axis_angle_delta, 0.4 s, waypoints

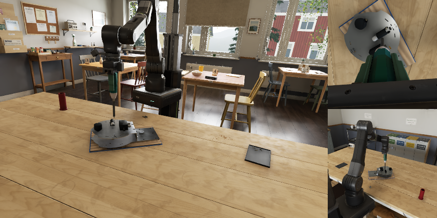R 598 148 1004, 0 -2 -100, -91 -41 1, 31. Base. Camera 1214 813 1227, -80 -50 -34, -55 84 5

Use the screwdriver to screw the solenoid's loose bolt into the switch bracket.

position: 5.7 5.6 0.5; rotation: 0.37 -0.91 0.18 0.1; gripper: 2.1
base: 0.0 0.0 0.0
